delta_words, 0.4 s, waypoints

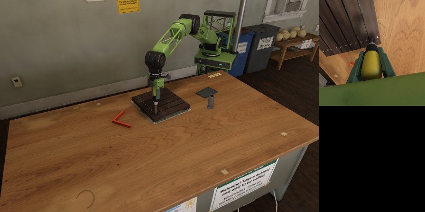R -27 707 1143, 0 100 0, 54 0 -84, 33. Base. Camera 876, 0 56 83, 100 1 0

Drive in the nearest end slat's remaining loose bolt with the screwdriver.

R left 20 up 20 away 33 tipaway 0 close 33 B500500500
